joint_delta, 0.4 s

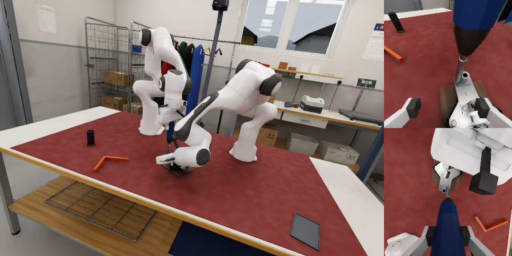R joints 37 -6 6 143 1 43 -34, 397 -49 225, 0 1 -100, 97 -26 0, 34. L joints -1 39 30 119 54 56 36, 450 -14 79, -52 -72 -46, -81 59 1, 80. Camera 1262 304 576, -90 -25 -35, -31 94 13

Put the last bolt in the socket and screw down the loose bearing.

R500509501504499488501490 L500501501501501496494499
